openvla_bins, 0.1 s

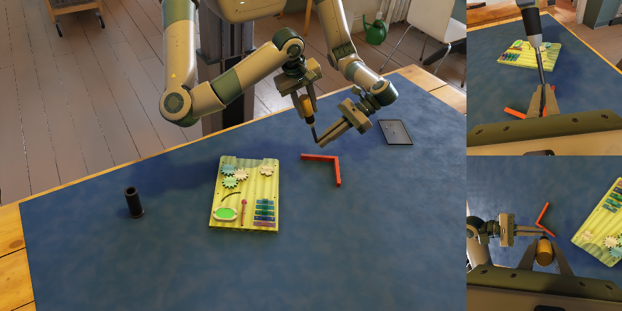R 234 -140 1197, 34 60 72, -90 44 6, 34. L 304 -46 1322, -74 62 26, -31 -66 69, 8. Base. Camera 1736, 0 -72 -69

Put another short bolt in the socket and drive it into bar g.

127 128 126 128 128 128 1 137 125 131 128 132 125 17 128 128 128
